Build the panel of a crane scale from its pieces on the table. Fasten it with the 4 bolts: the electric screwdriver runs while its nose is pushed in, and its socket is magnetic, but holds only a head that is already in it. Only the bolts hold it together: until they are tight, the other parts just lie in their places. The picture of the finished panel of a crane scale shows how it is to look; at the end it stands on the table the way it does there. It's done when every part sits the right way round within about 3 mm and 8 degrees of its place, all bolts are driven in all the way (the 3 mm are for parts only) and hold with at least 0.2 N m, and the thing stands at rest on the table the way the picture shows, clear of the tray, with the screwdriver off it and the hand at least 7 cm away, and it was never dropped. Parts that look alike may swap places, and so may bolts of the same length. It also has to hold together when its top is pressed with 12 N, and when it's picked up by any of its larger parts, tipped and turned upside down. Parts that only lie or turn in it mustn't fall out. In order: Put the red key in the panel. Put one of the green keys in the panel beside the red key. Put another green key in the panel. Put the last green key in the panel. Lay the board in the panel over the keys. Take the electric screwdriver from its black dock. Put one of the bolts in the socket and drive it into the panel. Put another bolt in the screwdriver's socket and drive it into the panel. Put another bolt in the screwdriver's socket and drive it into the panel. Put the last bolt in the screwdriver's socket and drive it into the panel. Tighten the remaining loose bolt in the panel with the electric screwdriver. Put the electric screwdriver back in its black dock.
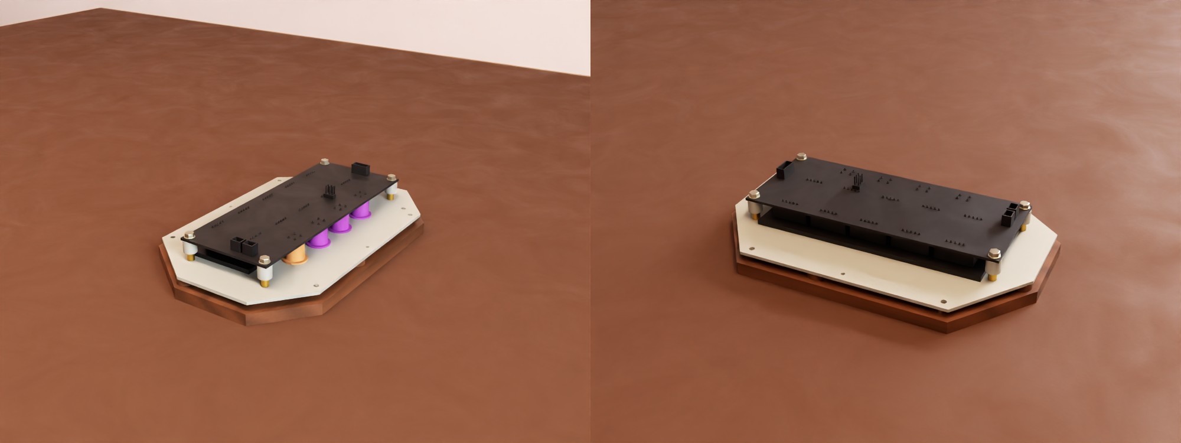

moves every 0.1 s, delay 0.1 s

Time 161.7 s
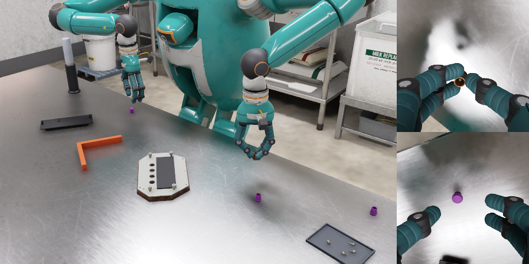C528 R441634573500600501555501416047t500467645i512531647m488531647e379578613 L524633476504600502400505493002t500510645i512493646m488490647e586541493

L447497506
L449499507e463527479
L450499507500499500500
L450499506
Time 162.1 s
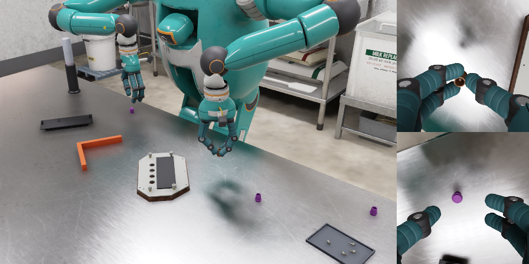C528 R441634573499600500555501416047t500467645i512531647m488531647e379577614 L505632479504600502400505492002t500510645i512493646m488490647e571553484

L449500506501499500500
L450500505
L451502506
L455506506
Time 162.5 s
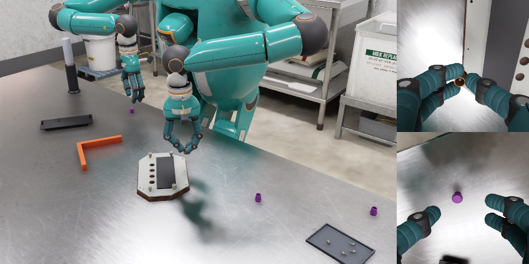C528 R441634573500600501555501416047t500467645i512531647m488531647e379577614 L483632481505600503401505490002t500510645i512493646m488490647e552563479

L459509506
L468509505
L477508503
L487505501
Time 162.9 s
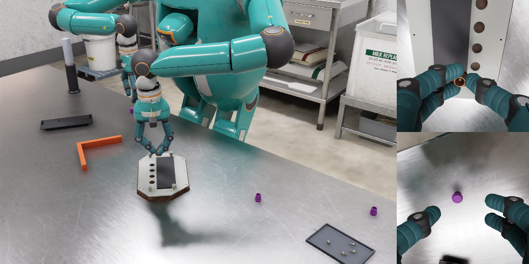C528 R441634573500600501555501416047t500467645i512531647m488531647e379577614 L467636484505600503401505490002t500510645i512493646m488490647e538568479

hold
hold
hold
hold
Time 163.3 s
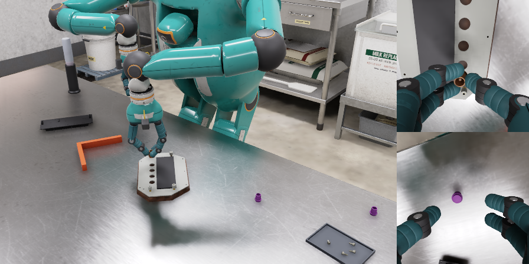C528 R441634573500600500555501416047t500467645i512531647m488531647e379577614 L465637484505600503401505490002t500510645i512493646m488490647e537568480

hold
Lt500496499
hold
hold
hold
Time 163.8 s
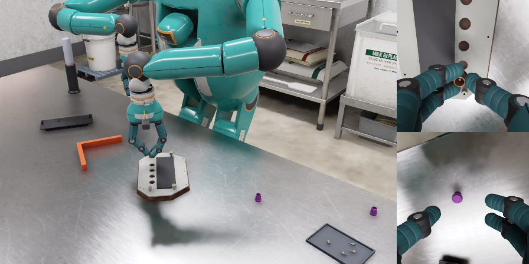C528 R441634573500600500555501416047t500467645i512531647m488531647e379577614 L465637484504600503401505490001t500510645i512493646m488490647e537568480

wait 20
L500502500
L500508499500499499500
L500513499
L499513500
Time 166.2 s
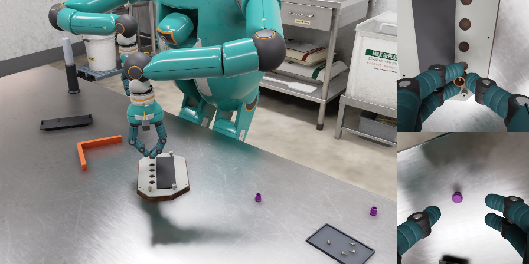C528 R441634573500600501555501416047t500467645i512531647m488531647e379577614 L465640484505600503401506490001t500510645i512493646m488490647e536570480

L499510500
Lt500496498
L500502500
hold
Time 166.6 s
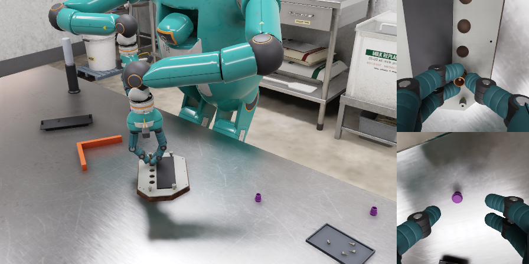C528 R441634573500600500555501416047t500467645i512531647m488531647e379577614 L465642484505600503401506490001t500510645i512493646m488490647e536571480

hold
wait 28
L500501500
L500503499
L500504499
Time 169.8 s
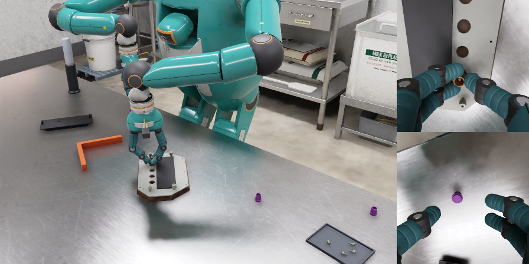C528 R441634573500600500555501416047t500467645i512531647m488531647e379577614 L465643484505600503401506490001t500510645i512493646m488490647e536572480

hold
L500501500
hold
hold
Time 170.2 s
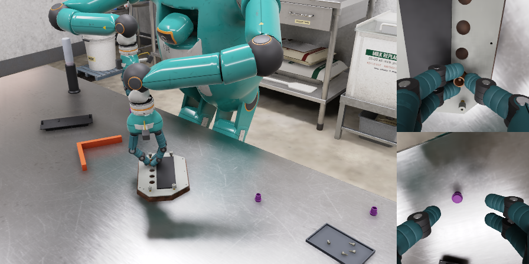C528 R441634573500600500555501416047t500467645i512531647m488531647e379577614 L465644483505600503401506490001t500510645i512493646m488490647e535572480

hold
hold
hold
hold
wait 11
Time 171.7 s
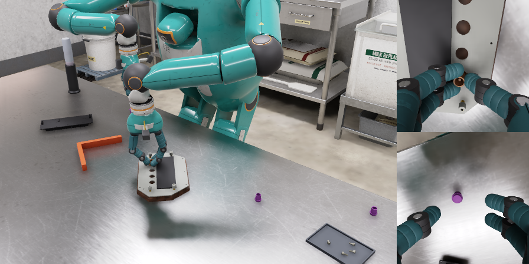C528 R441634573500600500555501416047t500467645i512531647m488531647e379577614 L465644483505600503401506490001t500510645i512493646m488490647e535572480

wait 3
Lt500497499
Lt500498499m500502499
Lt500501500i500499500m500499500
Lt500502500i500498500m500498500
Lt500503500i500497500m500497500
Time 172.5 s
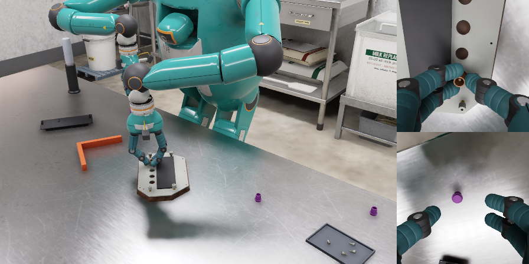C528 R441634573500600500555501416047t500467645i512531647m488531647e379577614 L465644483505600503401506490004t500511645i512492646m488488647e535572480

Li500497500
hold
Li500498500
Lt500501500i500498500
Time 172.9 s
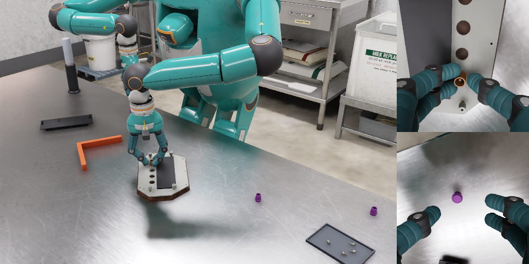C528 R441634573500600500555501416047t500467645i512531647m488531647e379577614 L465644483505600503401506490009t500513645i512489646m488487647e535572480

L500499500t500504500i500494500m500497499
L500498500
L500497500i500496501m500497500
hold
Lt500501500
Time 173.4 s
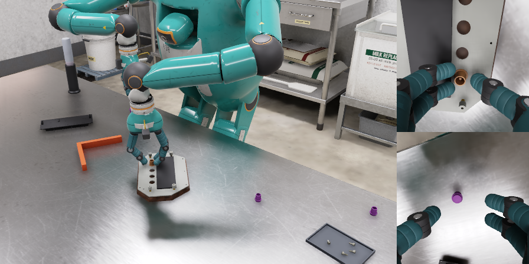C528 R441634573500600500555501416047t500467645i512531647m488531647e379577614 L465643483505600503401506490017t500518645i512483647m488483647e536571480

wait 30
L500494500
L500486499t500502500i500498500m500498500
L508477494
L521473489499499501500
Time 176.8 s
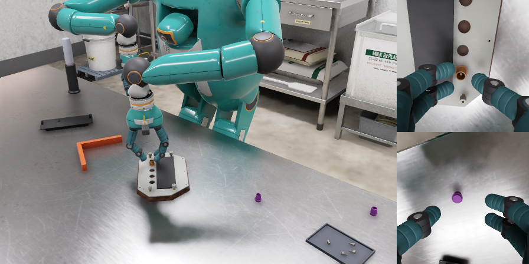C528 R441634573500600500555501416047t500467645i512531647m488531647e379577614 L466637482505600503401506490020t500519645i512482647m488482647e537569480

L534478483t500503500i500496500m500497500
L543489479500499501500t500502500i500498500m500498500
L547495477500499501500t500505500i500495500m500495500
L548496477499499501500t500502500i500499500m500498500
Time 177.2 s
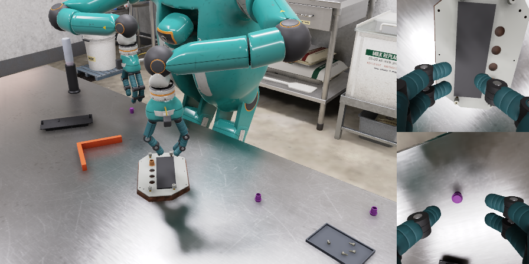C528 R441634573500600500555501416047t500467645i512531647m488531647e379577614 L486631473503600502401503488027t500523645i512479647m488479647e555561480

L548497476499499501500t500506500i500494500m500494500
L548497475t500501500i500498500m500498500e539477511
L547497475500499501500t500507500i500493500m500493500
L545497475499499501500t500501500i500498500m500498500
